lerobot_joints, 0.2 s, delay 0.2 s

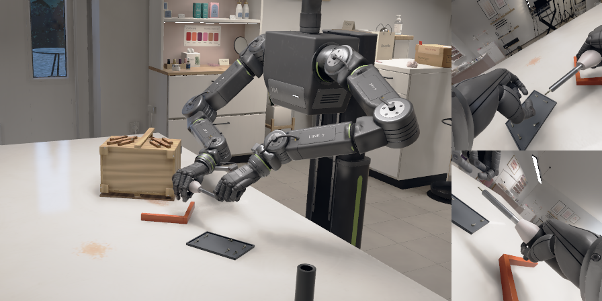R joints 44 19 -88 97 -22 -53 83, 500 86 66, 44 24 -86, 78 38 50, 0, tips 13 39 102, 17 46 104, 5 27 97, -11 39 103, -24 40 91. L joints 32 72 -65 125 13 -44 86, 458 241 102, 17 -25 -95, -98 -7 -16, 3, tips 14 -28 90, 15 -51 92, 5 -37 62, -9 -34 55, -18 -33 50. Torso joints 741. Base. Camera 1152 1484 622, -47 -84 -26, -88 48 4
{"right_j1.pos": 44.3, "right_j2.pos": 19.1, "right_j3.pos": -87.9, "right_j4.pos": 96.8, "right_j5.pos": -21.7, "right_j6.pos": -53.0, "right_j7.pos": 83.3, "right_grip.pos": 0, "right_thumb_x.pos": 13.2, "right_thumb_y.pos": 39.3, "right_thumb_z.pos": 101.7, "right_index_x.pos": 16.7, "right_index_y.pos": 46.3, "right_index_z.pos": 103.9, "right_middle_x.pos": 4.9, "right_middle_y.pos": 27.0, "right_middle_z.pos": 96.5, "right_ring_x.pos": -10.5, "right_ring_y.pos": 39.1, "right_ring_z.pos": 102.6, "right_little_x.pos": -23.9, "right_little_y.pos": 40.1, "right_little_z.pos": 90.6, "left_j1.pos": 31.9, "left_j2.pos": 72.2, "left_j3.pos": -65.0, "left_j4.pos": 124.5, "left_j5.pos": 13.1, "left_j6.pos": -43.6, "left_j7.pos": 85.9, "left_grip.pos": 4, "left_thumb_x.pos": 14.1, "left_thumb_y.pos": -27.9, "left_thumb_z.pos": 90.4, "left_index_x.pos": 14.9, "left_index_y.pos": -51.3, "left_index_z.pos": 91.9, "left_middle_x.pos": 5.4, "left_middle_y.pos": -36.7, "left_middle_z.pos": 62.0, "left_ring_x.pos": -8.7, "left_ring_y.pos": -33.6, "left_ring_z.pos": 55.4, "left_little_x.pos": -17.7, "left_little_y.pos": -32.7, "left_little_z.pos": 50.1, "t1.pos": 741.3, "forward.pos": 0.0, "left.pos": 0.0, "turn_left.pos": 0.0}

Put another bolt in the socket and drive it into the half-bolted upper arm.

{"right_j1.pos": 50.9, "right_j2.pos": 26.4, "right_j3.pos": -91.0, "right_j4.pos": 104.0, "right_j5.pos": -23.1, "right_j6.pos": -49.3, "right_j7.pos": 76.7, "right_grip.pos": 0, "right_thumb_x.pos": 12.4, "right_thumb_y.pos": 56.2, "right_thumb_z.pos": 93.7, "right_index_x.pos": 16.6, "right_index_y.pos": 32.9, "right_index_z.pos": 98.3, "right_middle_x.pos": 5.1, "right_middle_y.pos": 26.0, "right_middle_z.pos": 95.8, "right_ring_x.pos": -10.5, "right_ring_y.pos": 39.0, "right_ring_z.pos": 102.6, "right_little_x.pos": -24.4, "right_little_y.pos": 38.5, "right_little_z.pos": 90.2, "left_j1.pos": 24.1, "left_j2.pos": 74.3, "left_j3.pos": -61.9, "left_j4.pos": 115.1, "left_j5.pos": -7.1, "left_j6.pos": -18.5, "left_j7.pos": 88.9, "left_grip.pos": 4, "left_thumb_x.pos": 14.2, "left_thumb_y.pos": -28.0, "left_thumb_z.pos": 90.4, "left_index_x.pos": 14.7, "left_index_y.pos": -51.5, "left_index_z.pos": 91.8, "left_middle_x.pos": 5.3, "left_middle_y.pos": -36.8, "left_middle_z.pos": 62.2, "left_ring_x.pos": -8.8, "left_ring_y.pos": -33.6, "left_ring_z.pos": 55.3, "left_little_x.pos": -17.4, "left_little_y.pos": -32.6, "left_little_z.pos": 50.2, "t1.pos": 741.0, "forward.pos": 0.0, "left.pos": -0.2, "turn_left.pos": 0.0}
